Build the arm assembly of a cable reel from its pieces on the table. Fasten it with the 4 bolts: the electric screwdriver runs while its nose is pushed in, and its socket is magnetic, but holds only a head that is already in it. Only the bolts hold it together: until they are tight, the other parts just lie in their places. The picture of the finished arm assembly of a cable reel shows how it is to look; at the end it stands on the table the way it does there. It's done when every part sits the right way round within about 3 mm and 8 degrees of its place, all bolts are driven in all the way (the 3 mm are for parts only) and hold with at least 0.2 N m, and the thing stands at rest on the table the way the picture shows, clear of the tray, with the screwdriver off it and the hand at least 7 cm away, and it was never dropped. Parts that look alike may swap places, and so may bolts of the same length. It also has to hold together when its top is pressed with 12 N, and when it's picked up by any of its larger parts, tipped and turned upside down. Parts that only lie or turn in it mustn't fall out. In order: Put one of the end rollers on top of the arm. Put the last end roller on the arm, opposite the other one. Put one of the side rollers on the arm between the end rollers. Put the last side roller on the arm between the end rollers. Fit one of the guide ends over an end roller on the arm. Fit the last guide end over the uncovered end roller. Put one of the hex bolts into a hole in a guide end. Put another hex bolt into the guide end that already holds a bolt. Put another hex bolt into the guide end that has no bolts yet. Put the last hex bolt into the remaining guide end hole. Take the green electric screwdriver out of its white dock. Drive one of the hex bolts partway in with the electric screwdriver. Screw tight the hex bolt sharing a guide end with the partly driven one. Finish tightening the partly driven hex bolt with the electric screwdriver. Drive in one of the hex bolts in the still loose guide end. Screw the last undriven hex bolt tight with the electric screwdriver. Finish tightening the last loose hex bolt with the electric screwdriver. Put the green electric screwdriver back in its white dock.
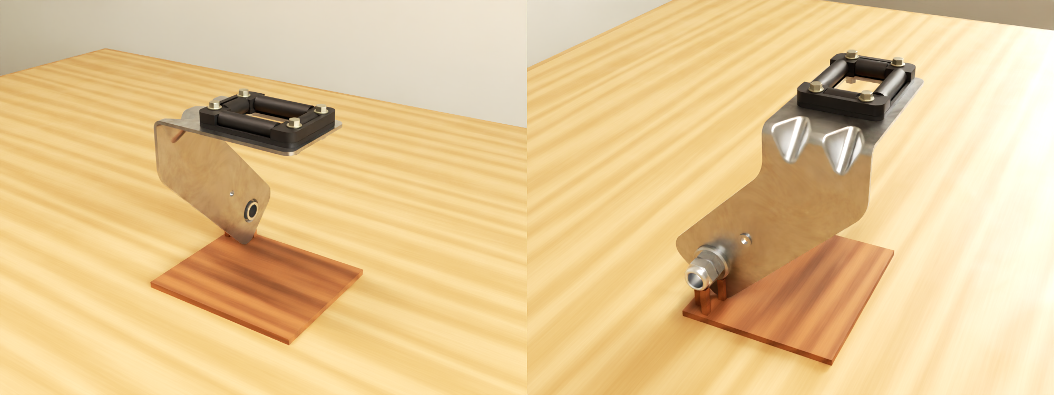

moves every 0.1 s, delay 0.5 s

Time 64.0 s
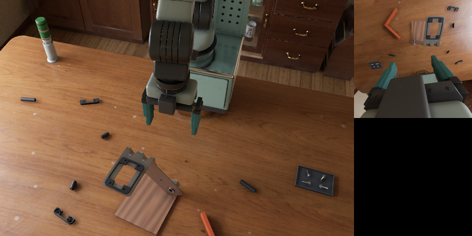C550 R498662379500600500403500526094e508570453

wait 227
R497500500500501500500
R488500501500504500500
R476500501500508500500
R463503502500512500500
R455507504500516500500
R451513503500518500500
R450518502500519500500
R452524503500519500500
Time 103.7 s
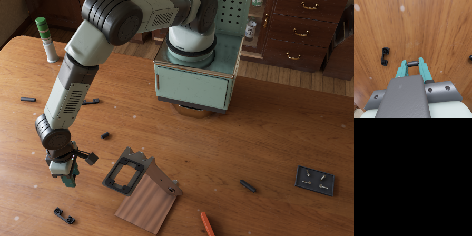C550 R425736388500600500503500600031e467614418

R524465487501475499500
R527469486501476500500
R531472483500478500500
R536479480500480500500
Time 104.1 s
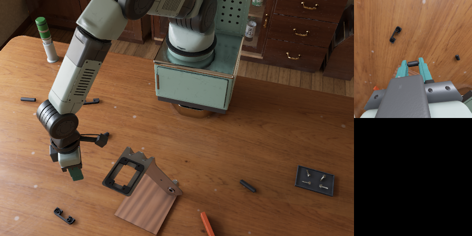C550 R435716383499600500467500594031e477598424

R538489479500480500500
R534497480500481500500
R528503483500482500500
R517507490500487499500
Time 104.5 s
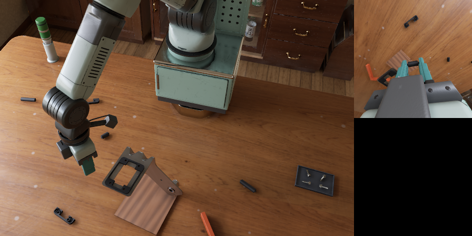C550 R446701376500600500434499575031e485590428

R510509494500491499500
R504508497500495500500
hold
hold
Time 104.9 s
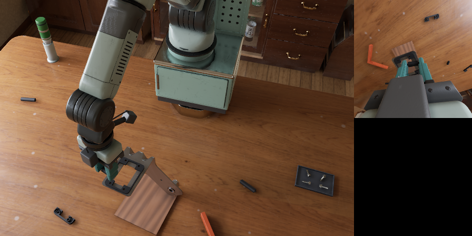C550 R459696369499600500417499556031e489589427

hold
hold
hold
hold
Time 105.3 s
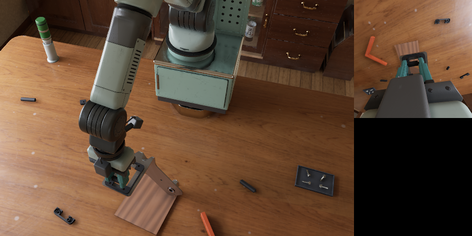C550 R465700365500600501410499543031e490591425

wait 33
R500501500
R499502500
R499503501500500501500
R499504501
R499505501
R500505501
R500504500
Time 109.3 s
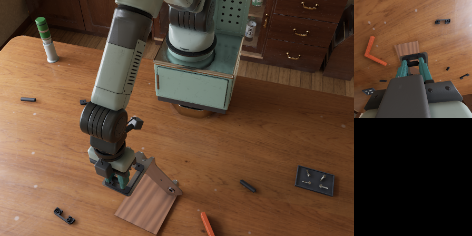C550 R465700365500600501410500543031e490591425

hold
R500502500
R500502500
R500502500
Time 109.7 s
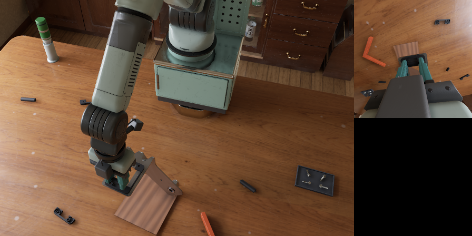C550 R464702366499600500410499543031e490592424

R500502500
hold
R500502500
R500502500
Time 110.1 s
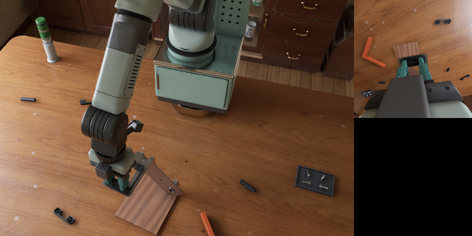C550 R464703366499600501410499543031e490593423

R500502500
hold
R500501500
R500502500
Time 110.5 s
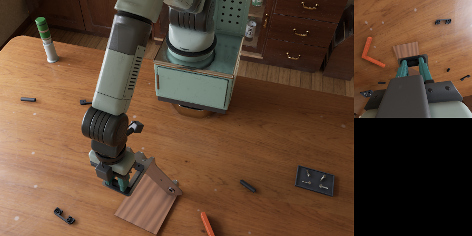C550 R464704366499600500410499543031e490593423

hold
hold
hold
hold
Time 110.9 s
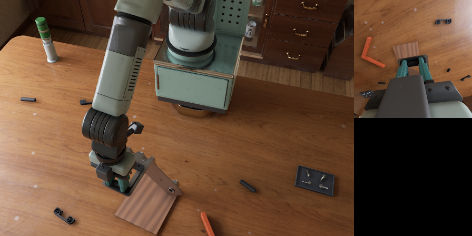C550 R464704366499600500410499543031e489593423

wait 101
R500500500500500500514
R500500500500500500507
hold
hold
hold
R500498500
R500495500
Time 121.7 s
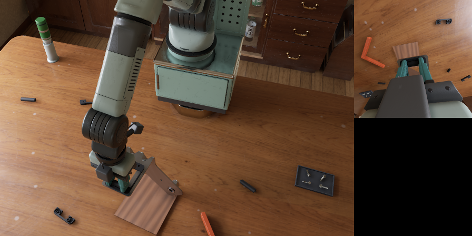C550 R464705366499600500410499543033e489593423

R500490499
R499486500500500500512
R493484508500498500500
R484484520500494500500
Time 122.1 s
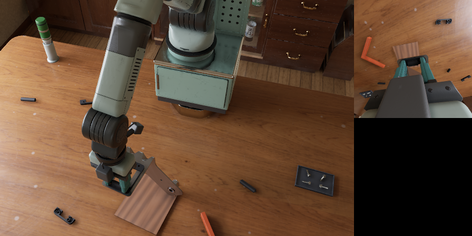C550 R464705366499600500410499543038e489593423

R478489532500490500500
R476496539500489500500
R477506543500489500500
R482514542500488500500
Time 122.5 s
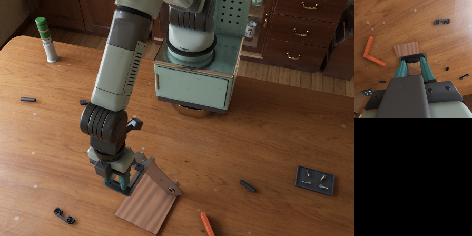C550 R464700366499600500410499543038e490592424

R485520542501487500500
R487524540501485500500
R489527540500484500500
R491527538500485500500
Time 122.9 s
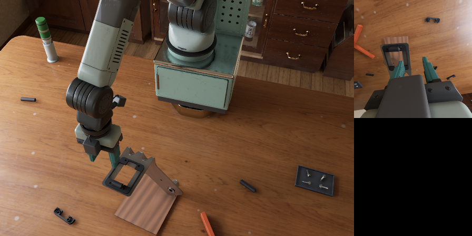C550 R453697383499600500404499528050e484584436

R491527539500486500500
R492529540500487499500
R492530539500487499500
R492531538500487500500
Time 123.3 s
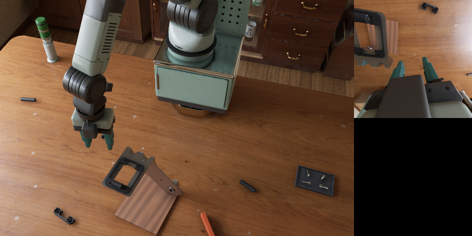C550 R448708400499600500400499506050e477584441

R493530537500488500500
R494529536500488500500
R494527532501488500500
R494523524501490500500
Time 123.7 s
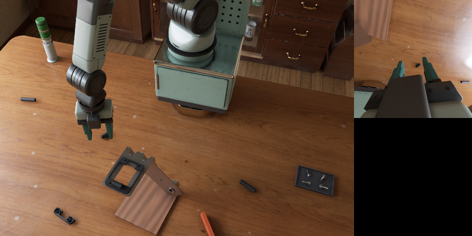C550 R444720417500600500401500485050e466588445

R496519517500493500500
R498516510500496500500
R500510504500498501500
R500504501
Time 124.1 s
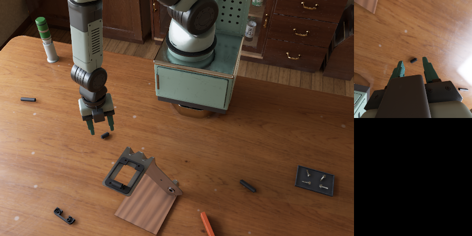C550 R442732431500600500405500469050e458593447

R500500501500500500500
hold
hold
hold
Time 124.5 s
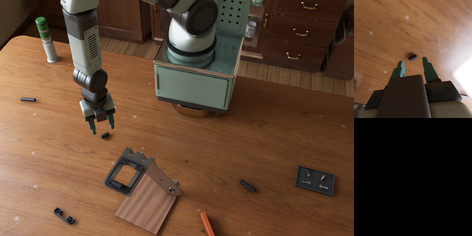C550 R440739437500600500408500460050e451600447

hold
hold
hold
hold
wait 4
